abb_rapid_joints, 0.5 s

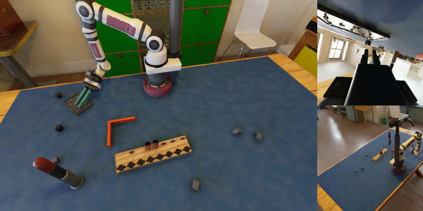R joints 107 59 122 89 83 -38, 93 -425 52, 73 -59 -34, 55 81 -20, 11. Camera 654 -95 614, -63 9 -77, 18 98 -3
MoveAbsJ [106.6,59.4,122.3,88.6,83.4,-38.1], vmax, fine, tool0;
g_MoveTo 11.1;

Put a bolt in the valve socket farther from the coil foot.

MoveAbsJ [107.9,59.9,130.0,103.7,86.8,-36.8], vmax, fine, tool0;
